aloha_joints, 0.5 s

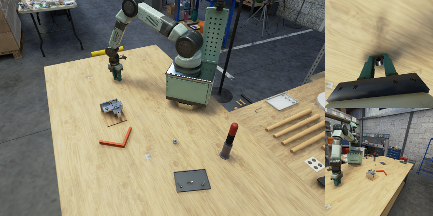R joints 101 63 8 92 -21 27 -68, -63 -538 15, -4 1 -100, 20 98 0, 29. Camera 1030 166 841, -71 -24 -66, -32 95 1
[1.767, 1.098, 0.133, 1.609, -0.361, 0.471, -1.185, 0.31]

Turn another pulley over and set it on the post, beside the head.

[1.388, 1.165, -0.168, 1.513, -0.437, 0.655, -0.896, 0.31]
